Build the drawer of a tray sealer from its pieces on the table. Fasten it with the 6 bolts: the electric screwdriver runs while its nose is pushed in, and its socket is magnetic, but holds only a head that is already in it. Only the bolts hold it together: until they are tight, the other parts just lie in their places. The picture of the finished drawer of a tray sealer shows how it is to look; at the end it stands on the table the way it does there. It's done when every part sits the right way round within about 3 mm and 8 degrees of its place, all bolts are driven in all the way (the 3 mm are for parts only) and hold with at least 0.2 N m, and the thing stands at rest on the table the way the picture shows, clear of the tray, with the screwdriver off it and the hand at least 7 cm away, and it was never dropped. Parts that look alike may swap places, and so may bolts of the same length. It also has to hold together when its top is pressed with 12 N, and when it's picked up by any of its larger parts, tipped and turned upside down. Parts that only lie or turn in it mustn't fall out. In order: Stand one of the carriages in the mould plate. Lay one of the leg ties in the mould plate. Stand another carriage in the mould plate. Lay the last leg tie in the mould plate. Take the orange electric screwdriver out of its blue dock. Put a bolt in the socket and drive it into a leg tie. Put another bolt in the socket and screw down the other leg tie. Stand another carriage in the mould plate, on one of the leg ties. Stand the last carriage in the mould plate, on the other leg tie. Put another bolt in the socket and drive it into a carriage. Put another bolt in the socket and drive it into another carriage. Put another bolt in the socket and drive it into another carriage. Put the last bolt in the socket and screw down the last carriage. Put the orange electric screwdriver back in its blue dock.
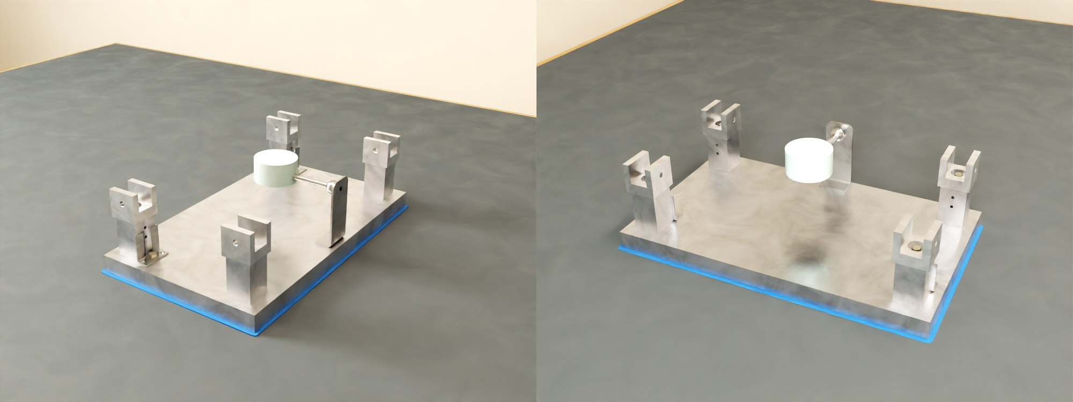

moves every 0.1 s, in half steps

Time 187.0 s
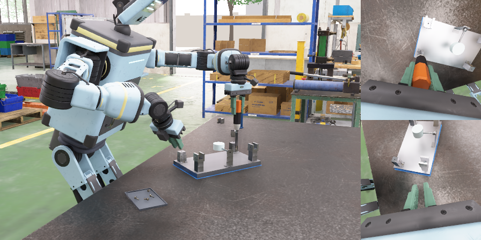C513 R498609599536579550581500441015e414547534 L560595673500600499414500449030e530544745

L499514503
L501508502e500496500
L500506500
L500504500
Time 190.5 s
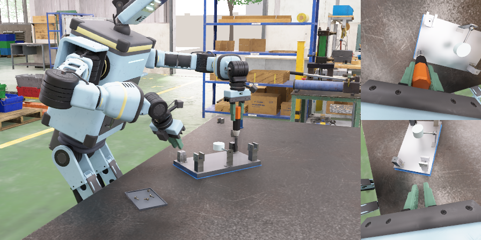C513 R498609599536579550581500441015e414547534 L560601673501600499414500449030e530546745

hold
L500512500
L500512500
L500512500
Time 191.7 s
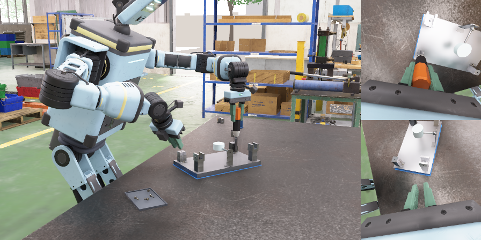C513 R498609599536579550581500441015e414547534 L560602673500600500414500449030e530547744

hold
hold
L500514500
hold
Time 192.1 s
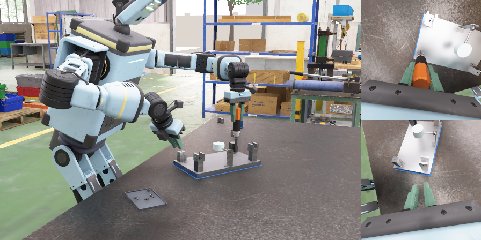C513 R498609599536579550581500441015e414547534 L560602673500600500414500449030e530547744

hold
hold
hold
hold
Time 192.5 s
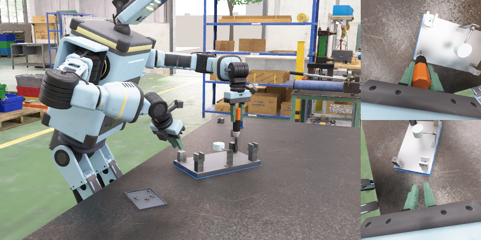C513 R498609599536579550581500441015e414547534 L560603673500600500414500449030e530547744

L500514500
hold
hold
hold
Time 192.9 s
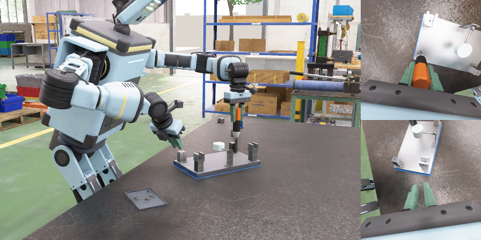C513 R498609599536579550581500441015e414547534 L560603673500600500414500449030e530547744

hold
hold
L501514502
hold
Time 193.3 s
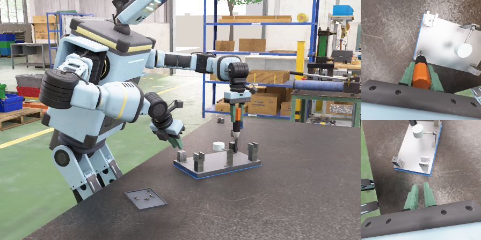C513 R498609599536579550581500441015e414547534 L560603673500600499414500449030e530547745

L500514500
hold
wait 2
Le493544500
hold
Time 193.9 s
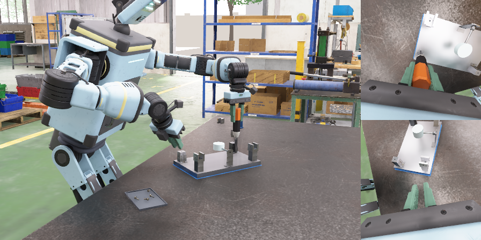C513 R498609599536579550581500441015e414546534 L560603673501600500414501449030e529550744

hold
hold
hold
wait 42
L500510500
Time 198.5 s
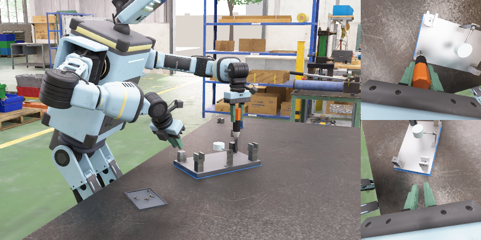C513 R498609599536579550581500441015e414546534 L560603673500600500414500449030e529552744

L500494500
L502474499
L503452498
L504426495
